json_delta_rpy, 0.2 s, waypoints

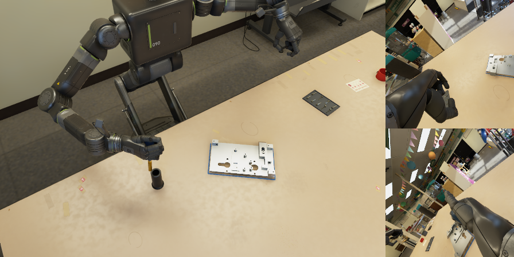R 484 -240 260, 0 100 0, 100 0 0, 0, tips 67 94 79, 22 52 86, 5 47 84, -12 44 82, -30 56 83. L 440 328 331, 0 0 -100, -98 -17 0, 14, tips 17 -26 106, 17 -68 108, 7 -43 74, -10 -40 66, -22 -39 59. Base. Camera 1074 -503 1057, -54 35 -77, 54 84 0

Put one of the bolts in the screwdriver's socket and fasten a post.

{"right": {"position": {"x": -0.2, "y": -2.8, "z": -0.3}, "rotation": {"roll": -0.3, "pitch": 0.1, "yaw": 0.1}, "thumb": {"thumb_x": -2.4, "thumb_y": 1.3, "thumb_z": 0.8}, "index": {"index_x": 0.0, "index_y": -1.5, "index_z": -3.8}, "middle": {"middle_x": 0.0, "middle_y": -2.0, "middle_z": -5.0}, "ring": {"ring_x": 0.0, "ring_y": -0.8, "ring_z": -2.2}, "little": {"little_x": 0.2, "little_y": -0.3, "little_z": -0.2}}, "left": {"position": {"x": -0.1, "y": -3.0, "z": 0.9}, "rotation": {"roll": 0.1, "pitch": 0.0, "yaw": 0.0}, "thumb": {"thumb_x": -0.1, "thumb_y": -0.2, "thumb_z": 0.0}, "middle": {"middle_x": 0.0, "middle_y": 0.1, "middle_z": -0.8}, "ring": {"ring_x": 0.0, "ring_y": 0.0, "ring_z": 0.1}, "little": {"little_x": 0.2, "little_y": 0.1, "little_z": -0.7}}, "base": {"forward": 0.0, "left": 6.5, "turn_left": 0.0}}
